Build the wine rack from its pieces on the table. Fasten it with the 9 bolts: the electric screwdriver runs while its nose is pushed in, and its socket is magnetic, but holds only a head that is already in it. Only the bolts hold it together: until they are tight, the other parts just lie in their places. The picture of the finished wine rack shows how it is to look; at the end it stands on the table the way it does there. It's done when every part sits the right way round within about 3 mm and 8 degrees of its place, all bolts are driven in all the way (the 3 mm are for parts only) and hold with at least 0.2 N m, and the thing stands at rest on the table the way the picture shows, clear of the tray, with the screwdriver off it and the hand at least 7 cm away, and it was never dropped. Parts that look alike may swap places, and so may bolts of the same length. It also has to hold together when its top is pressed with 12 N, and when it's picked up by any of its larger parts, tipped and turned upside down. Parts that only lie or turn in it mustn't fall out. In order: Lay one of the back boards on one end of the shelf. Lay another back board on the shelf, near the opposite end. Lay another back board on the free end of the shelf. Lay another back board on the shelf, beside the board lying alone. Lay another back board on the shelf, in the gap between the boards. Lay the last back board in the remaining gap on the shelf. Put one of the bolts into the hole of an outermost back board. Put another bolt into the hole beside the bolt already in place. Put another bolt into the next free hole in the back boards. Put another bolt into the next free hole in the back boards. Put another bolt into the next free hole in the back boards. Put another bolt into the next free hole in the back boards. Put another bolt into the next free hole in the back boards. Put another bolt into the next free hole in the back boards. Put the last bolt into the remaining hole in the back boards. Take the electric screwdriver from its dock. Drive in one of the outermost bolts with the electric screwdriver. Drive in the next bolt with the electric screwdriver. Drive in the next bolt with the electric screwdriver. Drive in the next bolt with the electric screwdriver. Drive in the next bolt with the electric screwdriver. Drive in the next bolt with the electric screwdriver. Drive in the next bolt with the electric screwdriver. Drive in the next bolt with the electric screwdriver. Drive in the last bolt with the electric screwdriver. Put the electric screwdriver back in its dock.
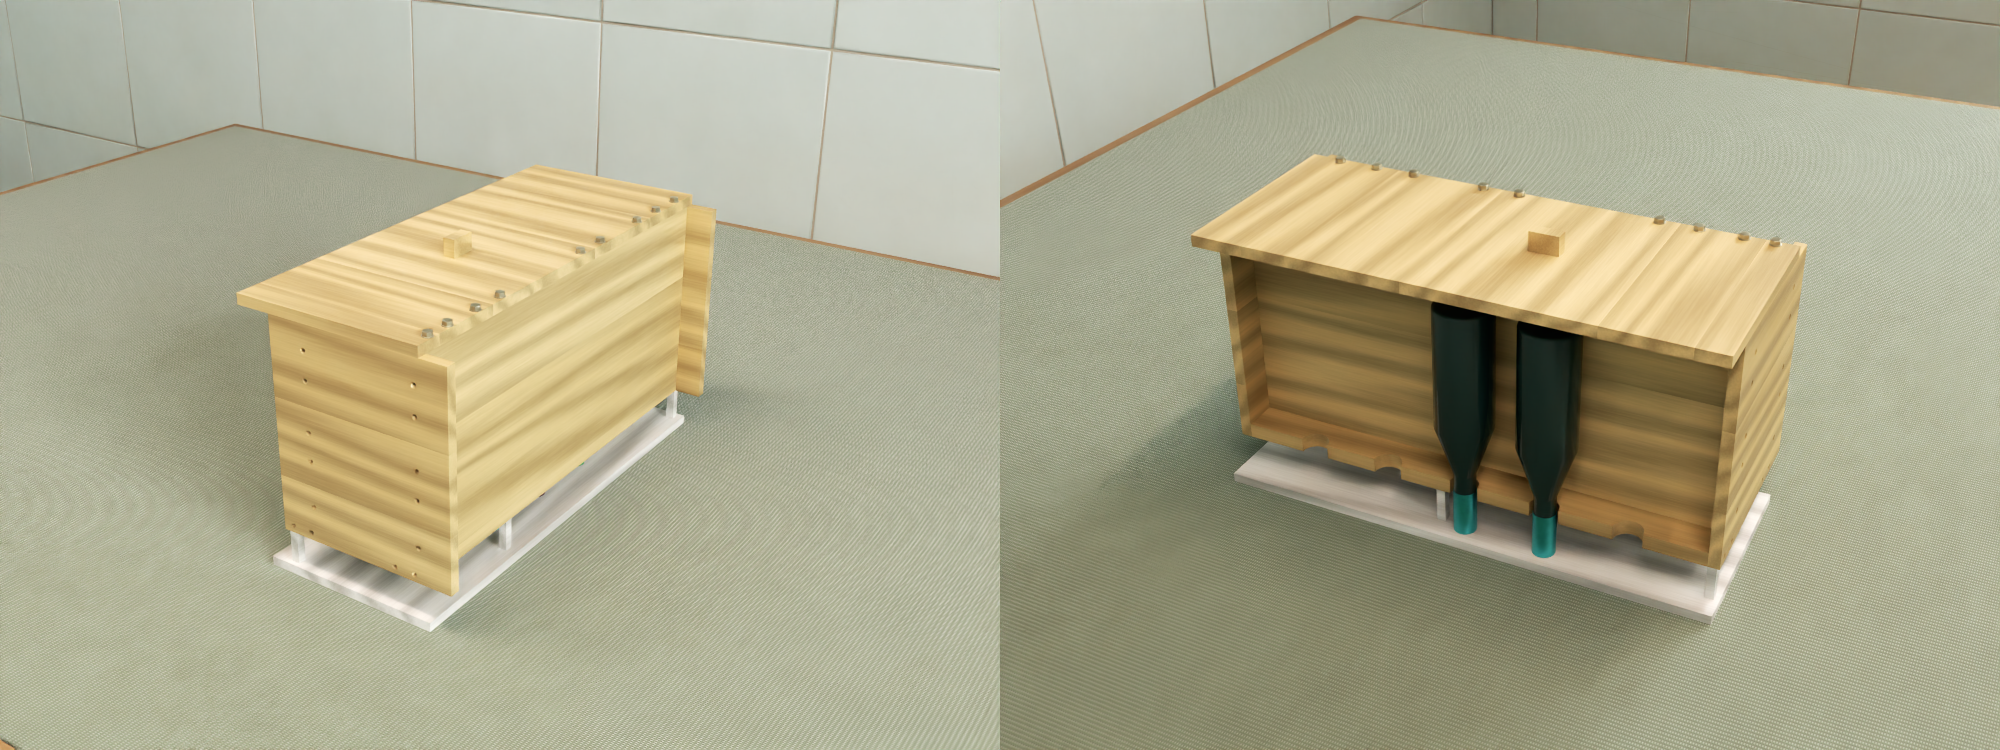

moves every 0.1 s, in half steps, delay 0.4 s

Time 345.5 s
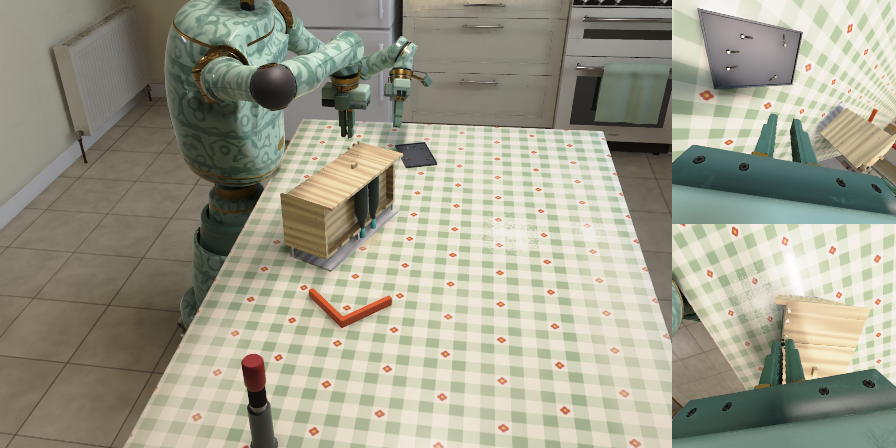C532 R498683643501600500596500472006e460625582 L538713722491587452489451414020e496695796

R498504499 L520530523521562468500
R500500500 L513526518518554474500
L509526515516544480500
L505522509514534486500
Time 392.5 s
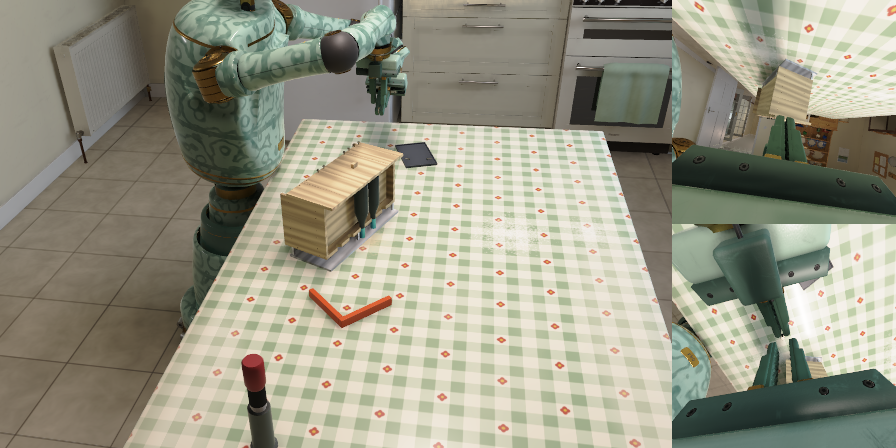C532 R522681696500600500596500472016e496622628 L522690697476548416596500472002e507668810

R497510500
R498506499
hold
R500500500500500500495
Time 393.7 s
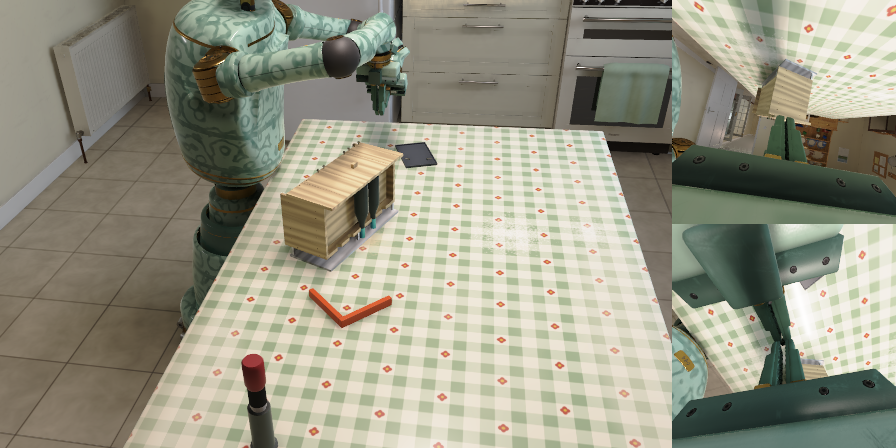C532 R522686695500600500596500472006e497624628 L522690697476548415596500472002e507668810

hold
hold
L498500499500500500518
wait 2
R498498499
hold
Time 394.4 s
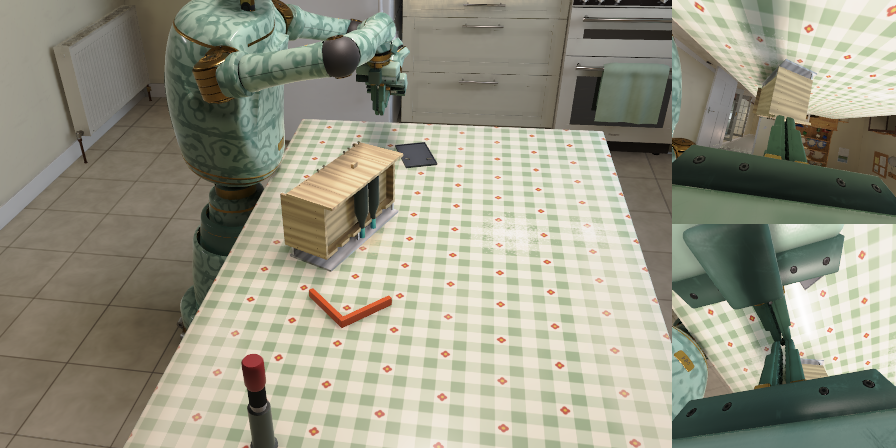C532 R522686696500600500596500472006e497625628 L522690698476548416596500472002e507668810

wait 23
R498494496 L501500506
R494482488 L506506525
R487472472 L514516540502502497500
R474478443 L523526539510506487500
R465490419 L533538529520510475500
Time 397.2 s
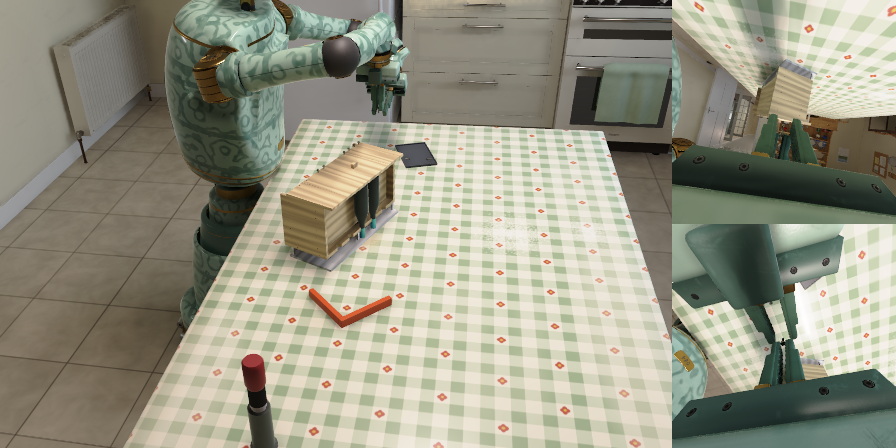C532 R522686695500600500596500472006e497624627 L522690698475548416596500472020e506668810

R460498409 L542548518534516461500e526474480
R460500409 L549554516544522448500
R459500411 L556556517550524440500
R456500411 L560558515554524438500
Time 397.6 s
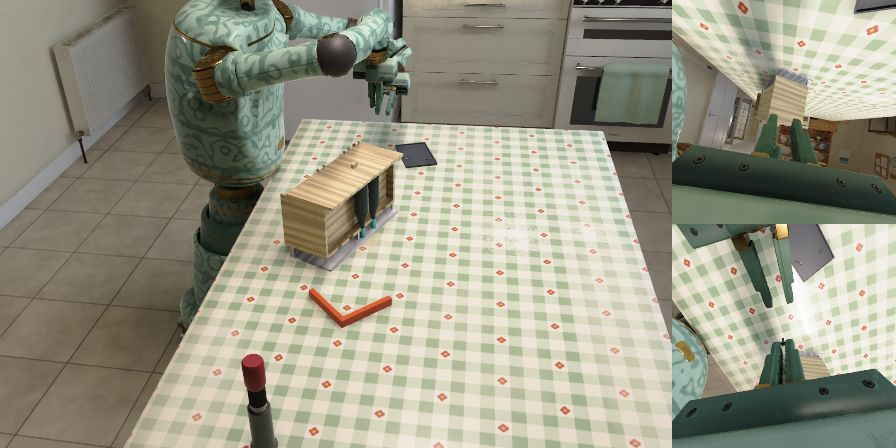C532 R518682687500600500596500472006e492622616 L527694705476553419595495469020e505667813

R456500411 L564558516557528441500
R454500410 L566556517558530447500
R453498411 L564552516557530454500
R452500413 L556546514558530459500
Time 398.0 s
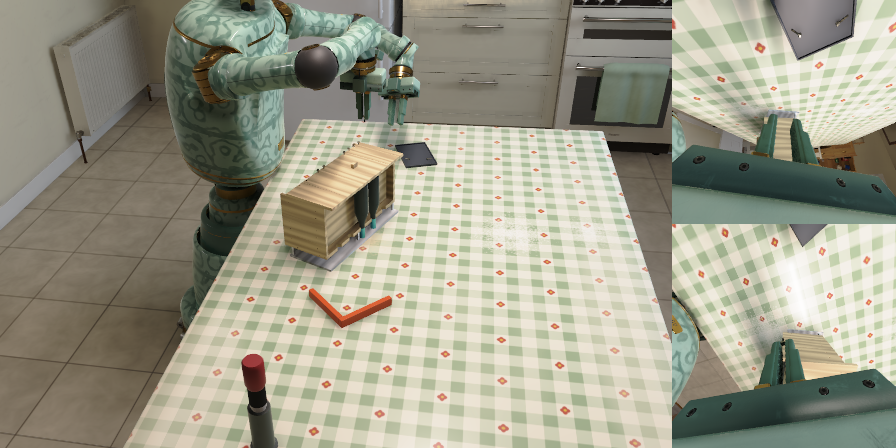C532 R509682667500600501596500472006e480622598 L538707708492582444582473449020e513662804

R452500413 L544536512553526466500
R450502412 L535530510547522471500
R450500412 L527532508539520477500
R449500413 L521530506532516482500
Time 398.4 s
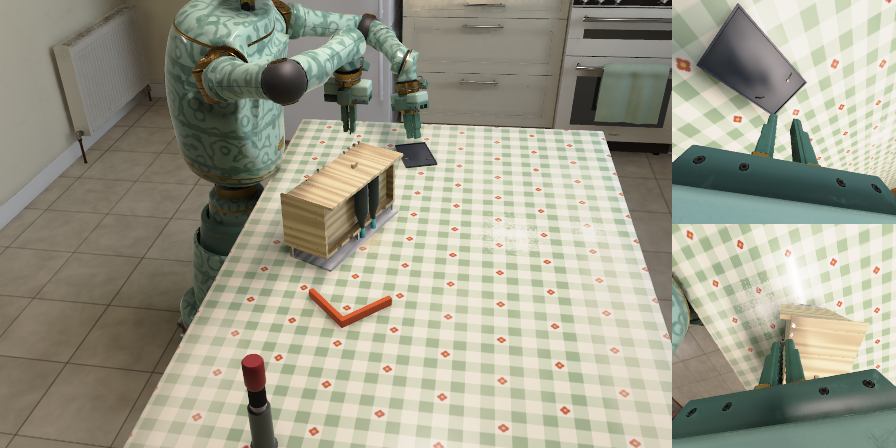C532 R499682648500600501596500472006e462624583 L552719712518597481556474421020e520660789

R448500415 L512524504523510487500
R447502416 L503516502516506492500
R452502426 L499508502508504496500
R460504438
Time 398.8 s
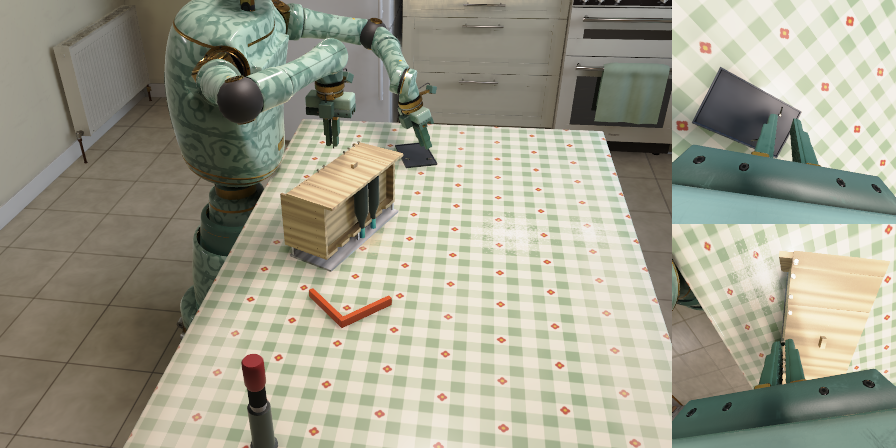C532 R488682629501600501596500472006e438630573 L559726714536593507538493408020e522661777

R474508456
R483510473
R493512487
R498510496
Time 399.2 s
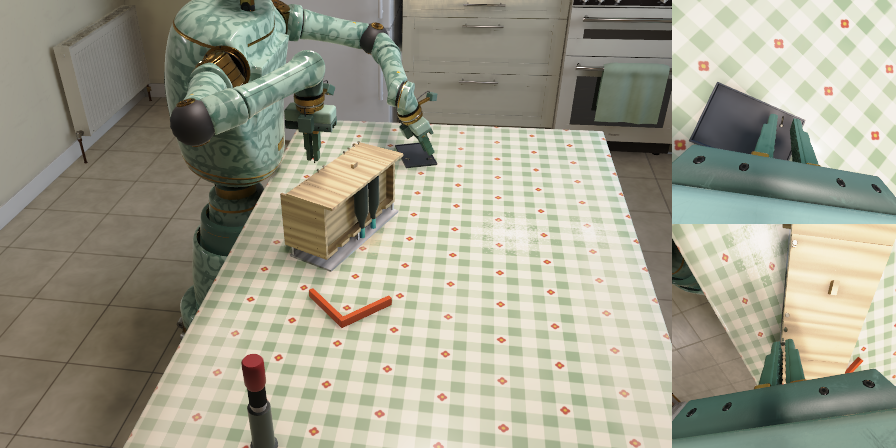C532 R478682613501600501596500472006e417639570 L560729714541590515534500406020e522661774

hold
hold
hold
hold
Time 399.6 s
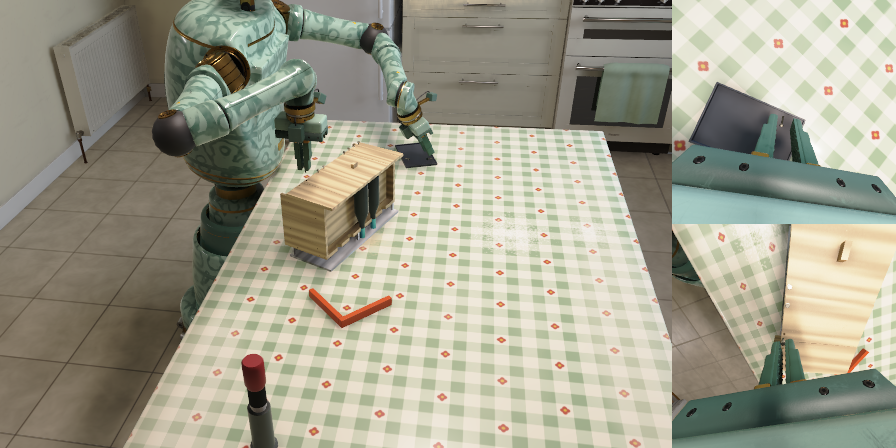C532 R475685607500600501596500472006e413642571 L560729714541590515534500406020e522661774

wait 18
L499500502500500500489
R499506502 L503506502
R499512502 L512518504
R500514500 L513522506500498500500
R502512501 L509518505
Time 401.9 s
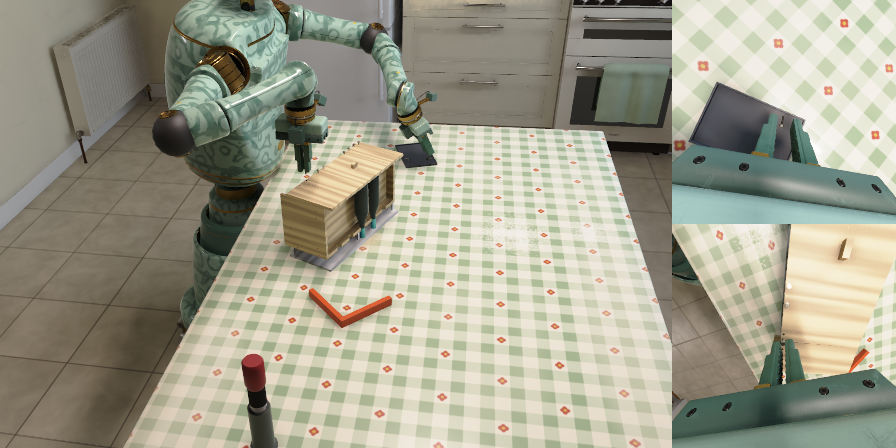C532 R475685607500600500596500472006e413642571 L560729714541590515534500406020e522662775

R500508500 L504512501
R498506499 L500510500
R498504499 L500506500
R500504500 L500502500
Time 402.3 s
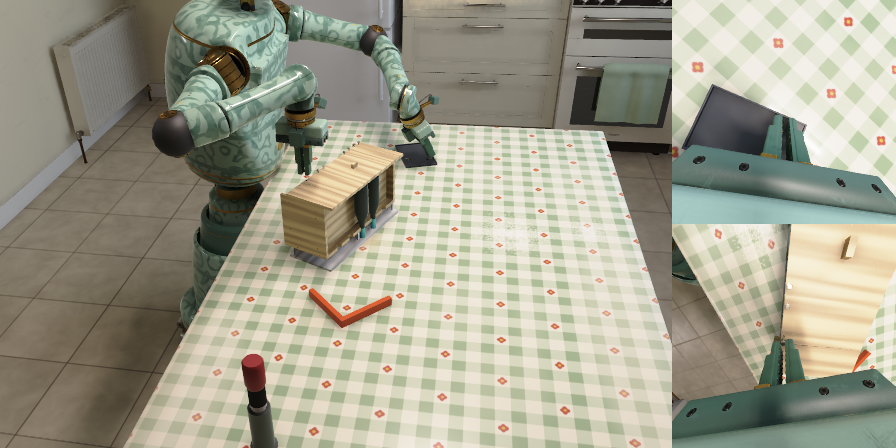C532 R475688608500600500596500472006e413642571 L562733715541590515535500406008e521664774

hold
hold
R499500502 L499500502500500500493
hold
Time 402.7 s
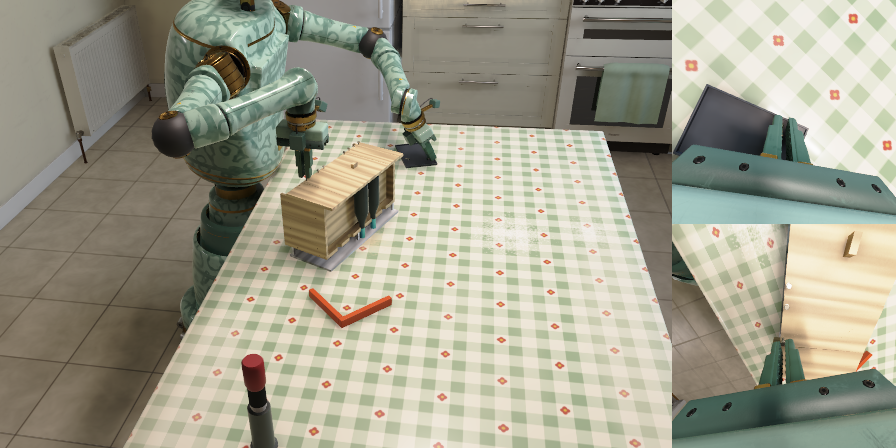C532 R475689607500600500596500472006e413643571 L563735715541590515535500406008e521665773

L500500500
hold
hold
hold
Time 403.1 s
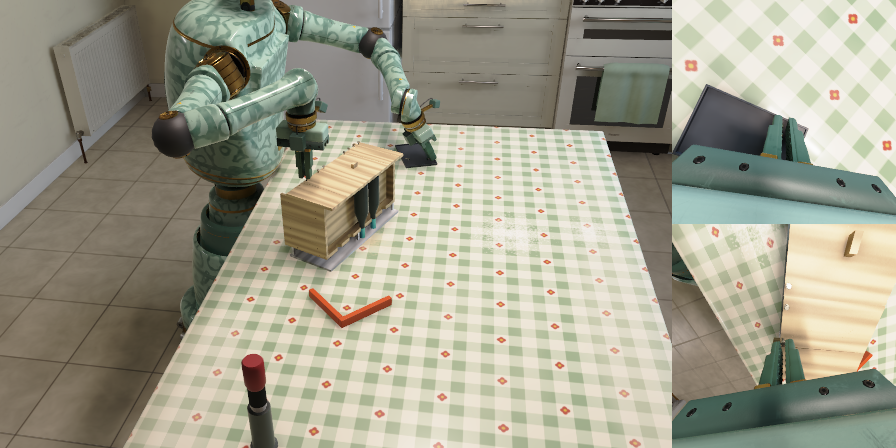C532 R475689607500600500596500472006e413643571 L563735715541590515535500406000e521665774

hold
hold
hold
hold
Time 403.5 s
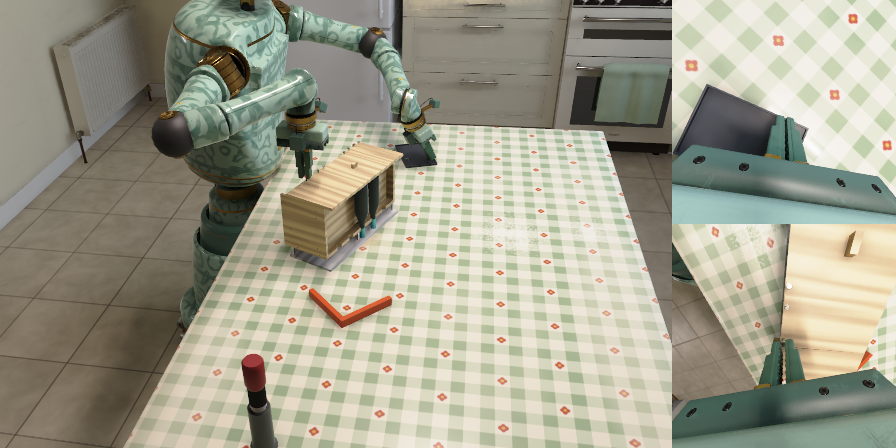C532 R475689607500600500596500472006e413643571 L563735715541590515535500406002e521665773

L500494500
R500502500 L500478500497500500500
R500504500 L496460499492496504500
R500504500 L485448496477488510500
R499504502 L478446493463480517500
R499502502 L466454491453474527500
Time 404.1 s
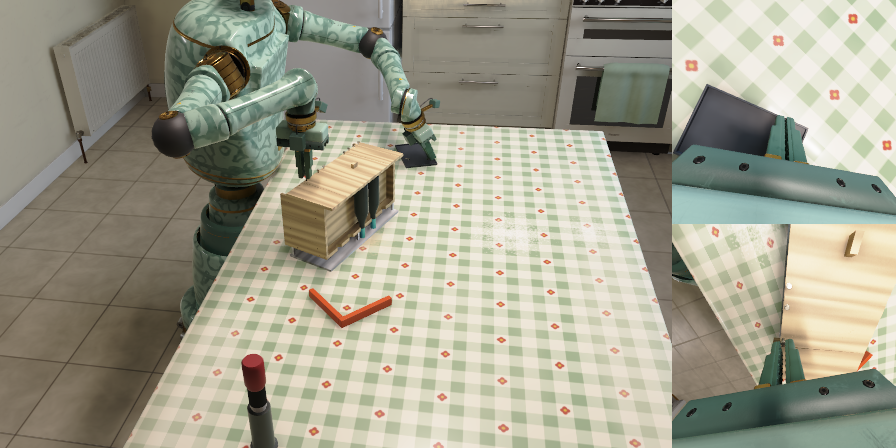C532 R475689607500600500596500472006e413643571 L563734715541590515534500406002e521664774

R500502500500500500504 L452456487448472533500
R500500500 L436448484442468538500e477492577
L424440483438464545500
L420436482439464554500
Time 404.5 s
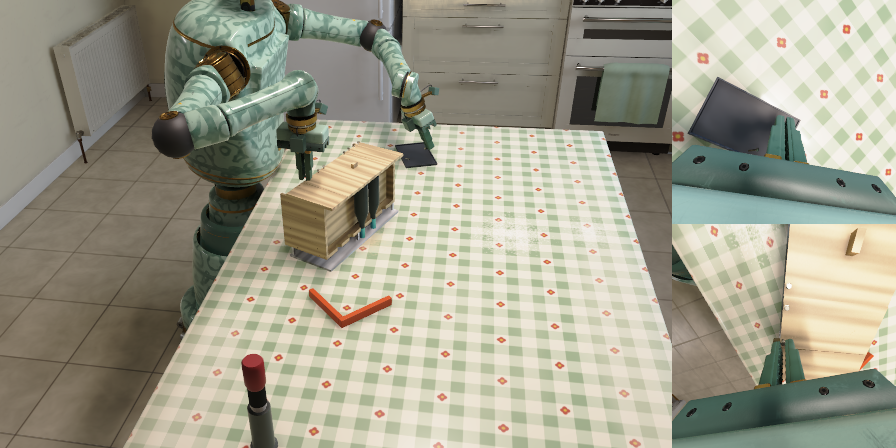C532 R475691607500600500596500472006e413643571 L559723714531595500545485412002e521660784

L423438482443468559500
R500498500 L430438482447470560500
R499496502 L436440484451472558500
R499492502 L447448483458476553500
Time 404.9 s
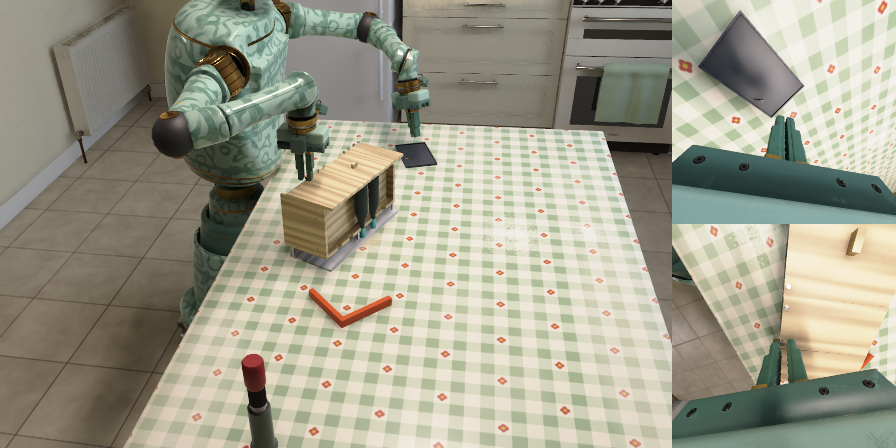C532 R475691607500600500596500472010e413643571 L545712711507593464572470437002e515659800

R500488500 L457456481465482544500
R501484498 L461460472476488527500
R502482504500500500506 L466466465487494513500
R509482517 L476476463
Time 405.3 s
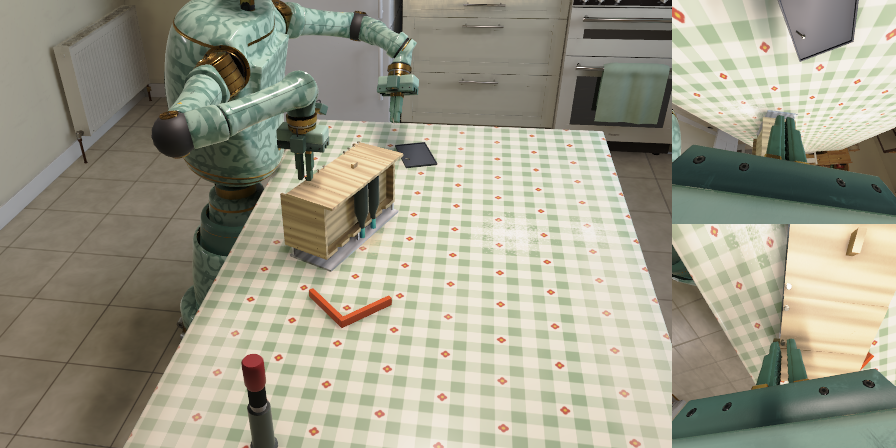C532 R475690608500600500596500472010e413642571 L531699707483571432592488464002e508663811

R523482536 L488486470
R536486557 L495494483
R544490573e595446506
R546492583
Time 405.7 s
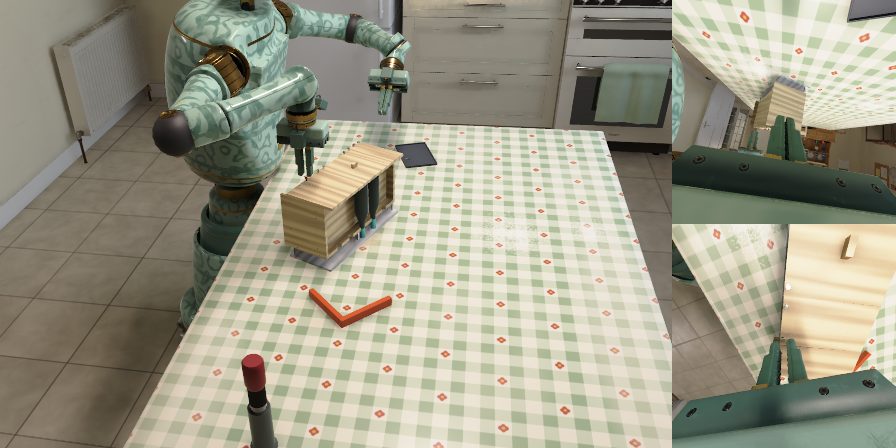C532 R475687608500600500596500472016e415641571 L523691701477557421596500472002e508664810

R547492586
R549494586e606462534
R549494586 Le506502502
R545492587e598472550
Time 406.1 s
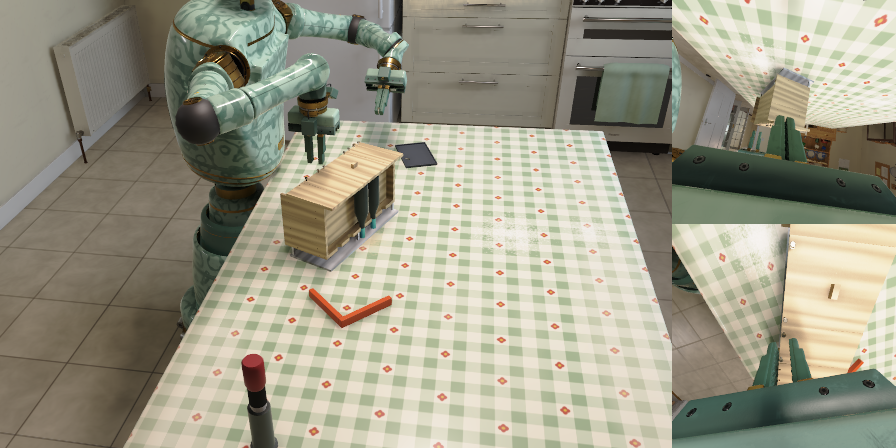C532 R484684621500600500596500472016e435631572 L522689698477556421596500472002e508663809

R547492586
R547490586 L500494500500500500500
R543494588
R544494586
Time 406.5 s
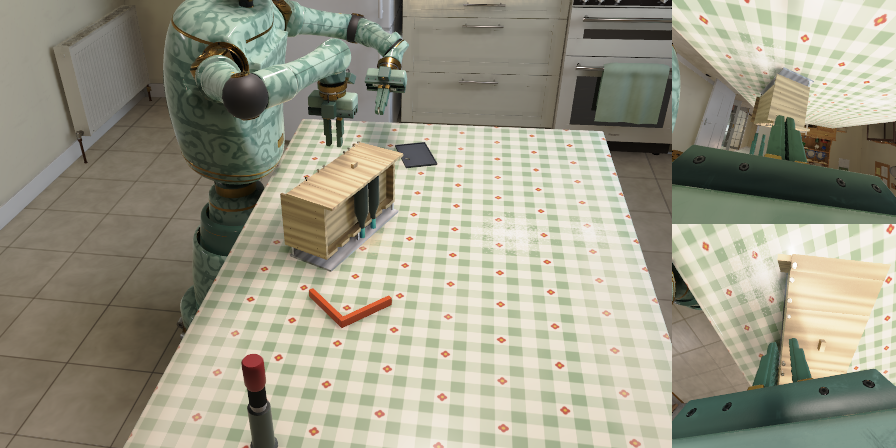C532 R494683640499600500596501472016e458624581 L522690698477557421596500472002e509664809

R543494588
R540494588
R538494590
R538492590
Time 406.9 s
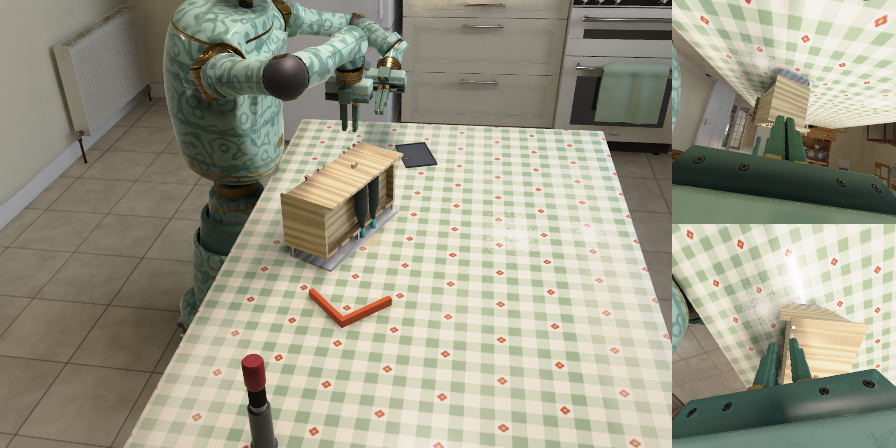C532 R504681658499600500596501472016e476621595 L522690698477557421596500472002e508663809

R538492587
R533494577
R526496567
R521500550
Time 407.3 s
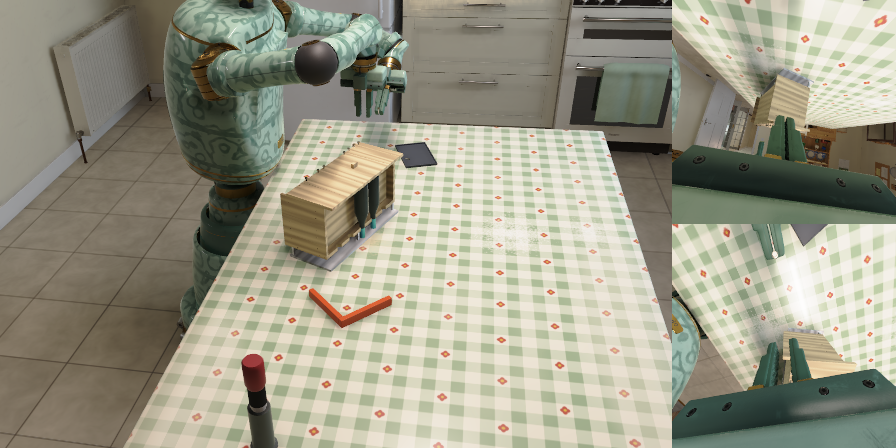C532 R513680677499600500596501472016e489619612 L522690698477557421596500472002e508663809

R515504532
R507504513
hold
hold
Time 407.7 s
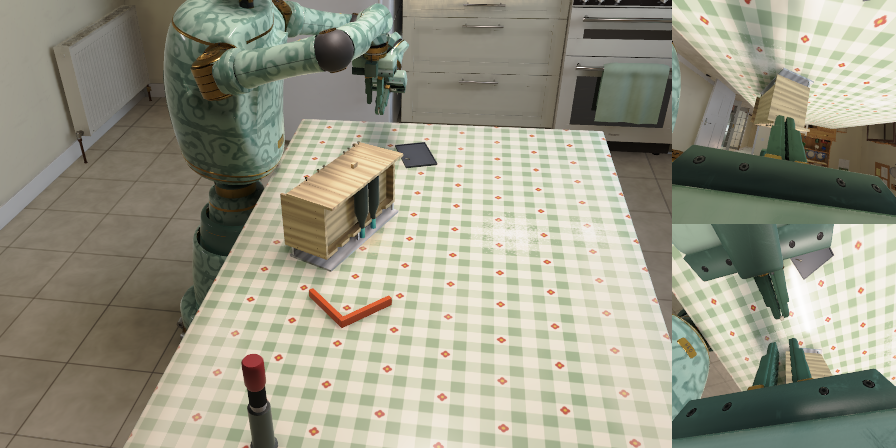C532 R520679693499600500596501472016e495619627 L522690698477557421596500472002e508663809

hold
hold
hold
hold
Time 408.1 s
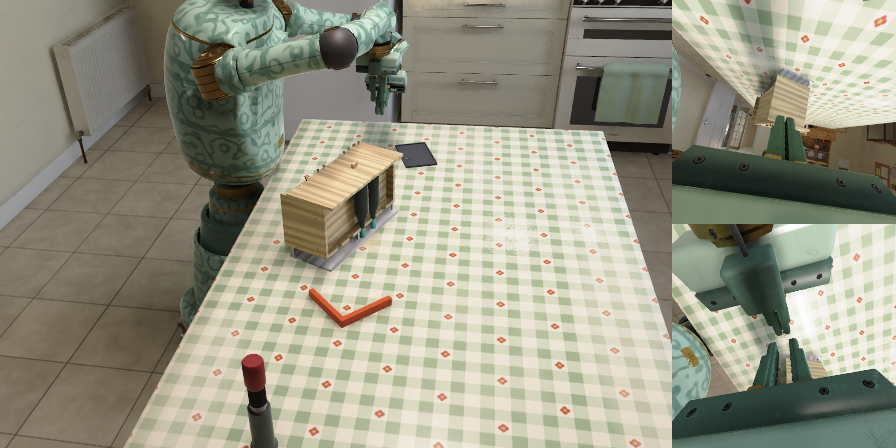C532 R522680696500600500596500472016e496620628 L522690698477557421596500472002e508663809

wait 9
R499506502500500500496
R499520502
R499526502
R499522502
R500514500
R498510499
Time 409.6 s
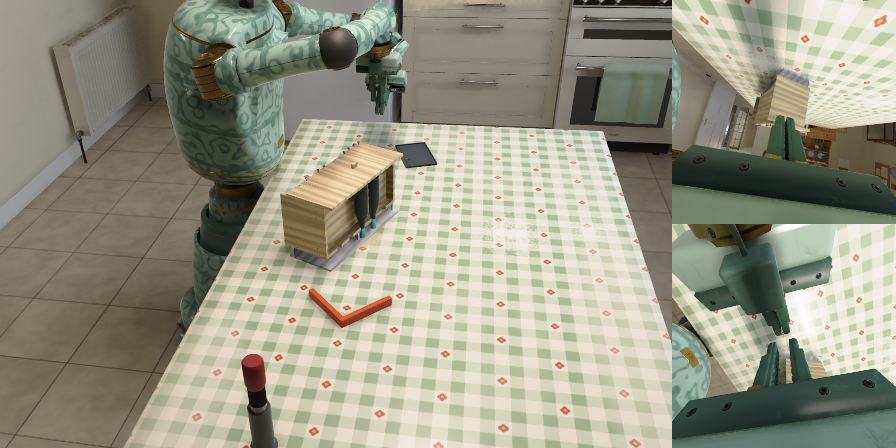C532 R522681696500600500596500472012e496621628 L522690698477557421596500472002e508663809

R497506500
hold
R500500500
R500500500500500500495
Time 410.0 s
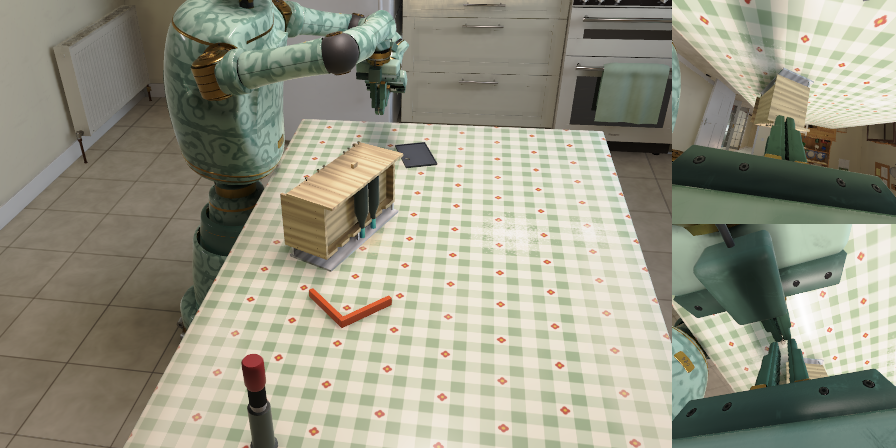C532 R522685696500600500596500472012e497623628 L522690698477557421596500472002e508663809

hold
hold
R497498500498500499497
hold
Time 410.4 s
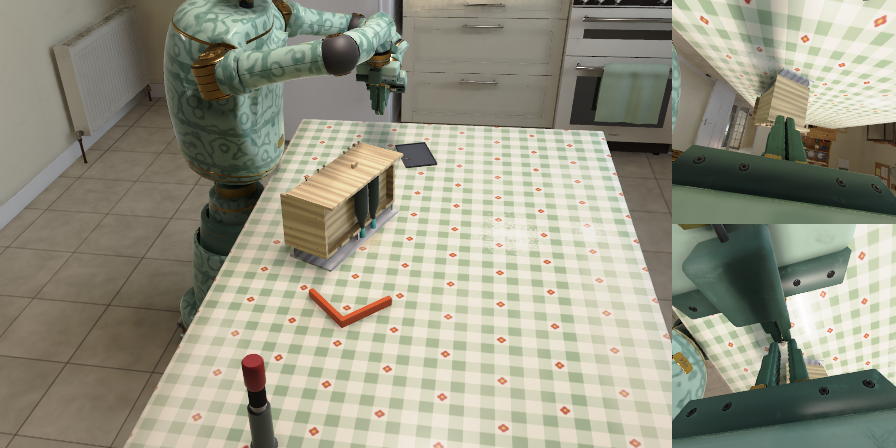C532 R522686696500600500596500472006e497624628 L522690698477557421596500472002e508663809

R500500500500500500500
R500500500500500500507
hold
R498498499500500500500
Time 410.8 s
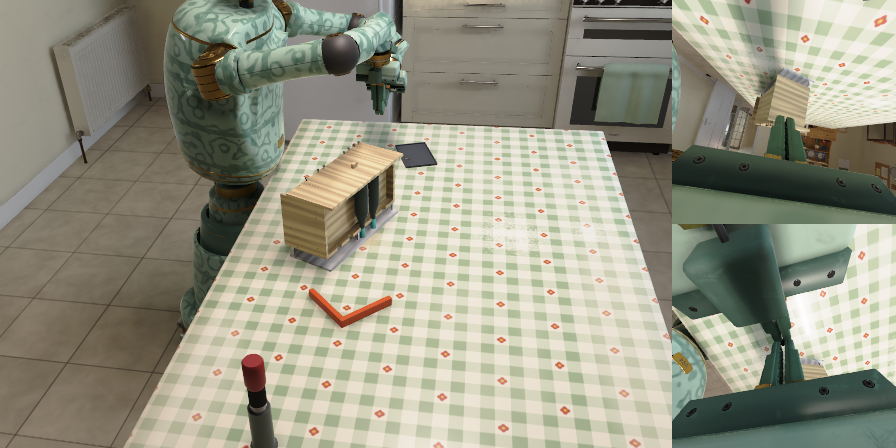C532 R522686696500600500596500472005e497623629 L522690698477557421596500472002e508663809

hold
hold
R499500502
hold
hold
